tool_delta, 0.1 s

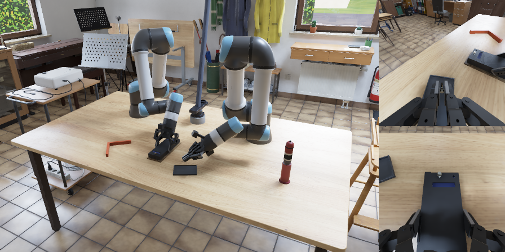R -156 787 1365, -27 82 -51, -89 0 46, 72. L -25 747 1193, -83 55 -11, -14 -1 99, 8. Camera 819, -1 44 90, 100 2 0

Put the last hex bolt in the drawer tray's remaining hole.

R500500500500500500489 L519502518501485499499
